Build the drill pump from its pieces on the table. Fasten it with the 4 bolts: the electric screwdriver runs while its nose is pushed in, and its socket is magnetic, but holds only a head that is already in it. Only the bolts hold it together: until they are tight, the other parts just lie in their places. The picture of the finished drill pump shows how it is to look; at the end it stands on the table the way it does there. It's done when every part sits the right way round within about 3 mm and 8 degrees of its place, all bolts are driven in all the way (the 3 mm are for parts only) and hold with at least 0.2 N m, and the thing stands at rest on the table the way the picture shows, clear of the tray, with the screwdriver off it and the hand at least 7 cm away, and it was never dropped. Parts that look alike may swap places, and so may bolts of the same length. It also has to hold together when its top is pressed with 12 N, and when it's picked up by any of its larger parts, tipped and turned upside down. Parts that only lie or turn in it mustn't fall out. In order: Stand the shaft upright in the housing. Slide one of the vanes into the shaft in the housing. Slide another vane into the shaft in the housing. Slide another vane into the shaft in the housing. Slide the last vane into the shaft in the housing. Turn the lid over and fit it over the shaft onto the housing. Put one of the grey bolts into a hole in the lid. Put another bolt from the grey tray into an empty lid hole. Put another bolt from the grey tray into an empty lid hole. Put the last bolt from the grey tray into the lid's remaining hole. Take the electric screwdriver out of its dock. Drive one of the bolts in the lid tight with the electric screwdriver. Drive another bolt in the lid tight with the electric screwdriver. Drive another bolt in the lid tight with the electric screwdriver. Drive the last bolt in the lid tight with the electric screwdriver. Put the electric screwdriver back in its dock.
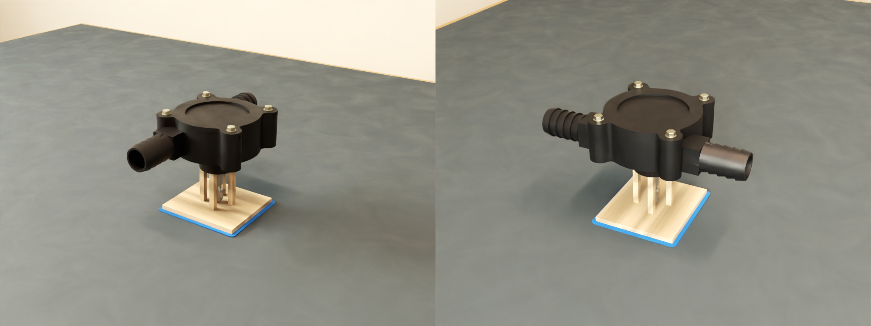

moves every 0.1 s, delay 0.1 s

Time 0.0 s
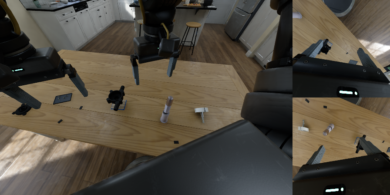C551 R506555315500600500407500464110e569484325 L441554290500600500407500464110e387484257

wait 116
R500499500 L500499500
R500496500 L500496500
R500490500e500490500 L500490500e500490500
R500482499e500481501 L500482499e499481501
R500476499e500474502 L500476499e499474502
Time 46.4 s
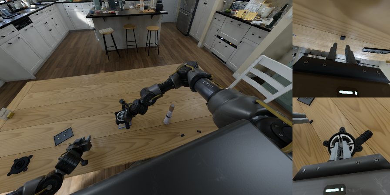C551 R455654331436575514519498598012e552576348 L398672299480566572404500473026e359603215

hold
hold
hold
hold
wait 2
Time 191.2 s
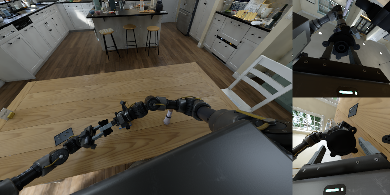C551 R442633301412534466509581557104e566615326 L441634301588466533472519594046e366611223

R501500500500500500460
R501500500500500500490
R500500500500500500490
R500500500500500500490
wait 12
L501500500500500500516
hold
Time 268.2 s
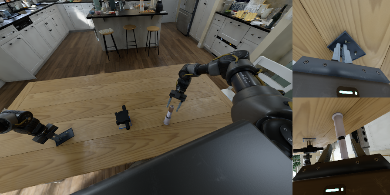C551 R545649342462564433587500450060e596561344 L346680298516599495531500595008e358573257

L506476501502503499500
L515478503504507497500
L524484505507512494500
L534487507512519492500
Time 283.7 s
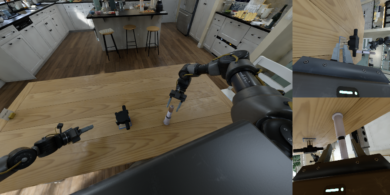C551 R545649342462564433587500450060e596561344 L408656311557550565559420510011e350586215

L447511493470469474500
L446511493471468473500
L446511492472467473500
L447510493474466474500
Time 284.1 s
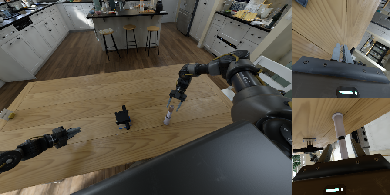C551 R545649342462564433587500450060e596560344 L383660307548558566503424565011e348581210

L447510493475465474500
L447510492476465474500
L448511493477464475500
L450511493478465476500
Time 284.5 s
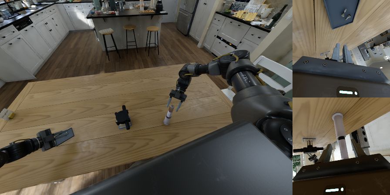C551 R545649342462564433587500450060e596560344 L364664304540564565452454575011e348581208

L456509494482468479500
L463508496486473483500
L476510497491481488500
L485512499494488493500
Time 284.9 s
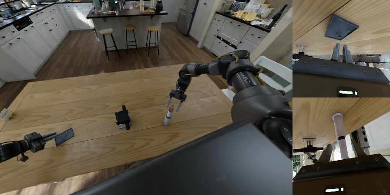C551 R545649342462564433587500450060e596560344 L346668302531570564414492551011e349582210

L492513499497494497500
L497512500
L500508500
L500503500
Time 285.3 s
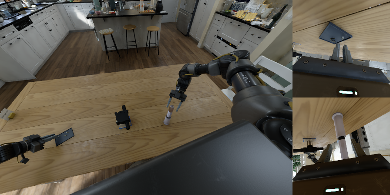C551 R545649342462564433587500450060e596560344 L342673301529571564409501541011e350585212

hold
hold
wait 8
L500502500
L500504501
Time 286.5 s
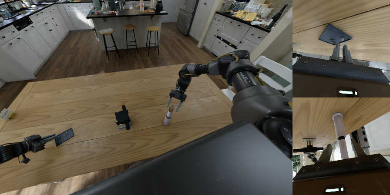C551 R545649342462564433587500450060e596560344 L342674301529571564409500541011e350586213

L501505501
L500504502
L500504501
L500505501
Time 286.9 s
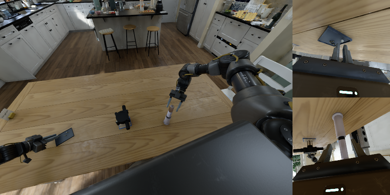C551 R545649342462564433587500450060e596560344 L342675302529571564409500541011e351587214

L500505501
L500505501
L500505500
L501505500
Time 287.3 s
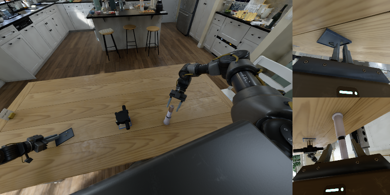C551 R545649342462564433587500450060e596560344 L342677302529571564409500541011e351588215

L501504500
L500503500
L499503500
L500503500
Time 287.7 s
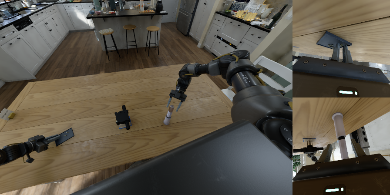C551 R545649342462564433587500450060e596560344 L342679302529571564409500541011e352590216

L500500500
hold
hold
hold
hold
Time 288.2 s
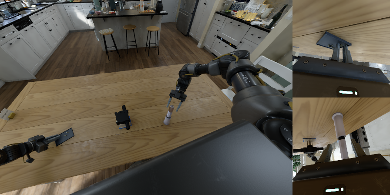C551 R545649342462564433587500450060e596560344 L342679302529571564409500541011e352590216

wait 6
L500500500500500500489
hold
hold
hold
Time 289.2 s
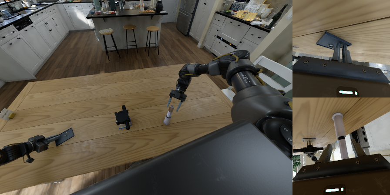C551 R545649342462564433587500450060e596560344 L342679302529571564409500541008e352590216

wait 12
L500497500
L500492499
L501484500500501501500
L504477501500504502500
L510475503501508505500
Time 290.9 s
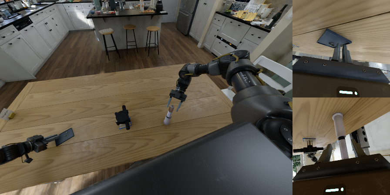C551 R545649342462564433587500450060e596560344 L342676302529572564409500541008e351588214

L518478506503515510500
L529480509505523515500
L539479513507532520500
L545477515508538523500
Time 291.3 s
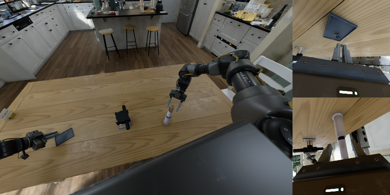C551 R545649342462564433587500450060e596560344 L349667305531573560420486558008e349582213

L549476516510542525500
L551475517511543524500
L552476517512545523500
L552478516512545521500
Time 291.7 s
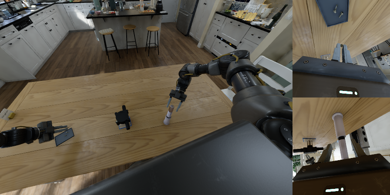C551 R545649342462564433587500450060e596560344 L368658311537578551472457586008e347577219

L553480516513546520500e503490535
L554481517514546519500
L553483517515546517500
L552485516515546515500
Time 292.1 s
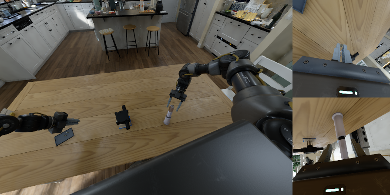C551 R545649342462564433587500450060e596560344 L390649318543581539541444572008e348573233

L552487516516548514500
L551490516517547513500
L552493516518547511500
L553494517518547510500e525490547
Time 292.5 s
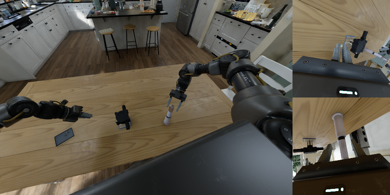C551 R545648342462564433587500450060e596560344 L411644325548583527583447516008e354570250

L552496517518547508500
L551497518519547507500
L551499516520547505500
L551499516520547503500
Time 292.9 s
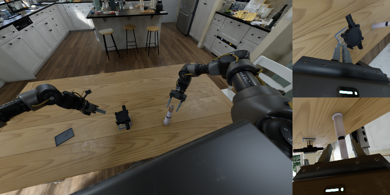C551 R545649342462564433587500450060e596560344 L432642332552584515576462448008e365567270

L550501516520547501500
L547501515520543500500
L540501513517536500500
L531504509514528499500
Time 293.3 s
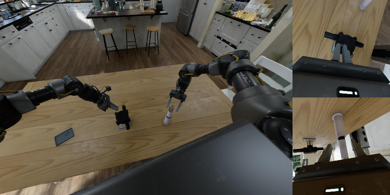C551 R545649342462564433587500450060e596560344 L452643339556583503527485405008e381564286

L522509507510520499500
L512514504505512499500
L505515501
L501513500501501500500
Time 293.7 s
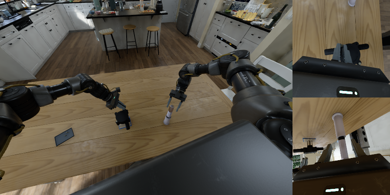C551 R545649342462564433587500450060e596560344 L462646342557582497496499400008e392564293

hold
hold
hold
hold
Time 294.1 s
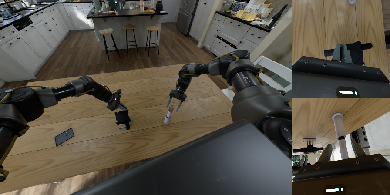C551 R545649342462564433587500450060e596560344 L462649342557582498495500400008e393566293

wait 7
L500501500
L500503499
L500504499
L499503499
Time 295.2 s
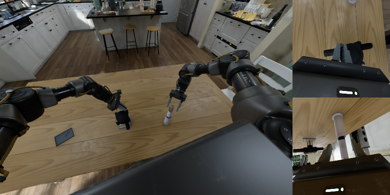C551 R545649342462564433587500450060e596560344 L462650342557582497496500400008e393566293

L499502500
L500502500
L500502500
L500503500
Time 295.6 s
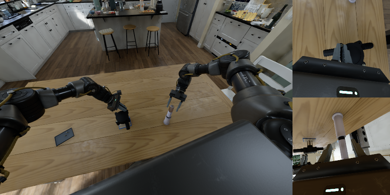C551 R545649342462564433587500450060e596560344 L462651342557582497495500400008e394567293

L500503500
L500503500
L500502500
L500503500
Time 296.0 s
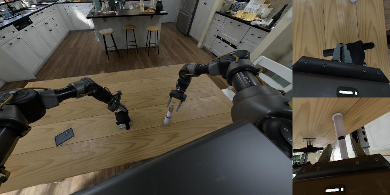C551 R545649342462564433587500450060e596560344 L462652342557582498496500400008e394568293

hold
hold
hold
hold
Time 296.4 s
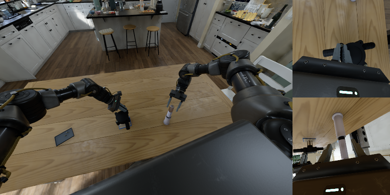C551 R545649342462564433587500450060e596560344 L462653342557582498496500400008e394568293

hold
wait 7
L500501500500500500514
L500501500500500500506
hold
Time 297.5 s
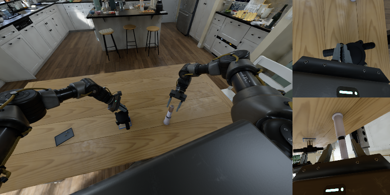C551 R545649342462564433587500450060e596560344 L462653342557582497496500400008e394568293

hold
hold
hold
L500500500
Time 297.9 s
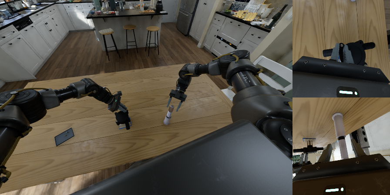C551 R545649342462564433587500450060e596560344 L462653342557582497496500400014e394568293

L496497500
L492492500
L488489500
L487488501
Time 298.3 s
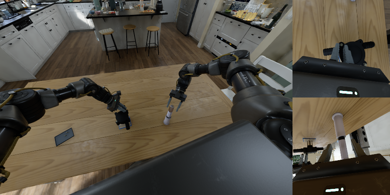C551 R545649342462564433587500450060e596560344 L460652342557582497496500400014e393567293

L491491501
hold
hold
hold
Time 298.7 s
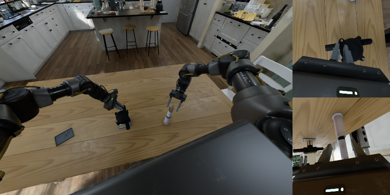C551 R545649342462564433587500450060e596560344 L457649342557582498496500400014e391565292

hold
hold
hold
hold
hold
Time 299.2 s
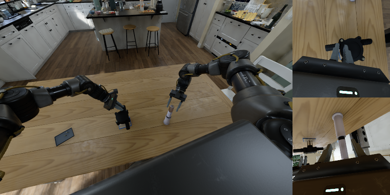C551 R545649342462564433587500450060e596560344 L457649342557582497496500400014e391565292

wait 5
L499500499500500500497
L495499498500500502507
L489498496500500504500
L481497493500500506500
L472497490499500509500
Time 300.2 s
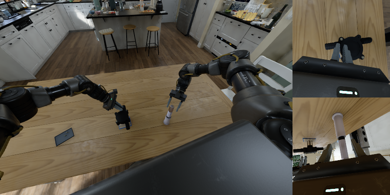C551 R545649342462564433587500450060e596560344 L455648341555584498496500400011e390564292

L463496486499499513500
L456495484500499516500
L453495483500500516500
L451497482500500517500
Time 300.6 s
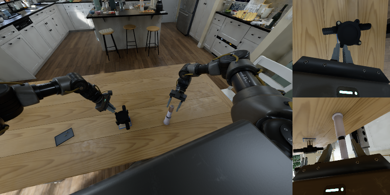C551 R545649342462564433587500450060e596560344 L441647336540591498497499400011e384557289

L451498483500499517500
L452500483500499517500
L451502483500500517500
L452504483500500517500e494487495
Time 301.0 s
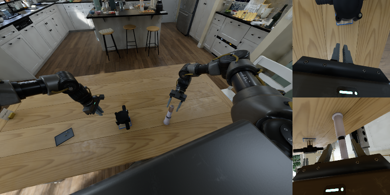C551 R545649342462564433587500450060e596560344 L421646329518598498498498400011e378549285

Re500500500 L451507482500499518500
L451509483500499517500
L451513482500499517500e495500496
Re501498500 L451512483500500517500
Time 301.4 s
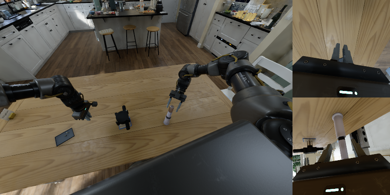C551 R545649342462564433587500450060e596561344 L402649322494600498499498400011e375547282

L452517481500500517500
L452520481500499517500e493520494
L452519483501499518500
L452523482501500518500
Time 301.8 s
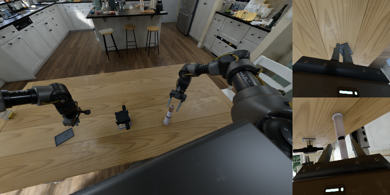C551 R545648342462564433587500450060e596560344 L382654315471596498500498400011e372549280

L453522483501500517500
L456522484501499515500
L462520486501499513500e497527492
L471517490501500511500
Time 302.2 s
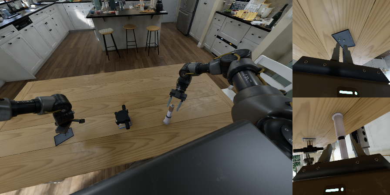C551 R545647342462564433587500450060e597559344 L363663307450587498502499400011e371557278

L479518492500500508500
L488518495500500505500
L495515498e500516497
L499511500
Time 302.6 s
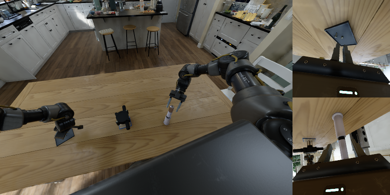C551 R545650342462564433587500450060e596561344 L353672304440580498502499400011e372568277

L500506500
hold
hold
hold
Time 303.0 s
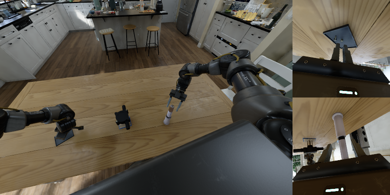C551 R545648342462564433587500450060e596560344 L353674304440580498502499400011e372570276

hold
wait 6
L500501500
L499503500
L499504500
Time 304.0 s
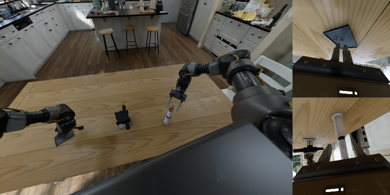C551 R545649342462564433587500450060e596560344 L353674304440580498502499400011e372570276

L499504500e497507494
L499504500501501500500
L498504500
L499505500e499506496
